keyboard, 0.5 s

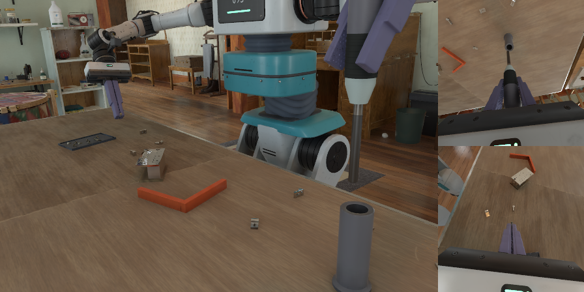R -309 226 1066, 26 80 -53, -81 -12 -58, 2. L 140 34 396, -45 87 -23, 46 0 -89, 34. Base. Camera 323, -1 30 95, 100 5 0

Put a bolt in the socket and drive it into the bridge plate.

R> d64 r3 s65 k20 e4 l16 x2 L> a49 r17 w73 x34
